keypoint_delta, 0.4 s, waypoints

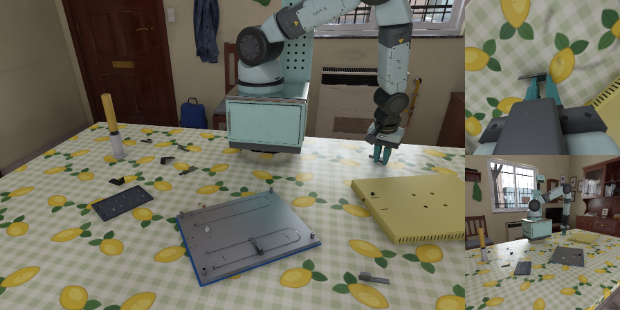R 478 502 890, 13 98 16, 76 0 -65, 17. Camera 1282, -2 46 89, 100 4 0

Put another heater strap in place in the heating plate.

R450441421490504410461498428
